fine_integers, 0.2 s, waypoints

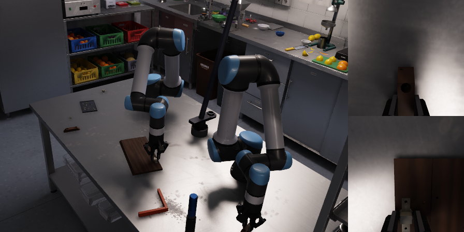R 382 80 797, 1 -1 -100, 95 -31 1, 22. L 334 679 790, 0 0 -100, 14 -99 0, 19. Camera 1267 1269 1892, -56 -67 -50, -79 62 5
38160,7977,79744,25346,18359,-21,2189,33445,67861,78957,31310,2238,-35,1928

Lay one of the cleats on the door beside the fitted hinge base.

38157,7971,80445,25346,18359,-24,2188,33448,67808,79925,31313,2238,-34,11
